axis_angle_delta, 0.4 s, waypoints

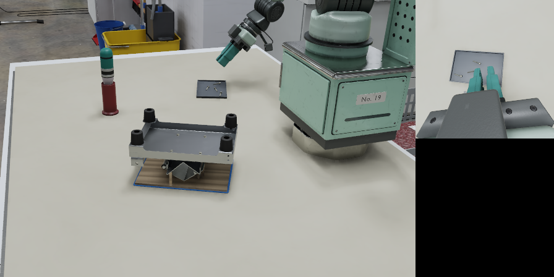R 138 -463 87, 67 -4 -74, -6 -100 0, 12. Camera 674 1009 591, -28 -85 -45, -95 31 2

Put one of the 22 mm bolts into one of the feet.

position: -0.8 -1.1 -3.6; rotation: -0.04 -0.94 0.33 14.1
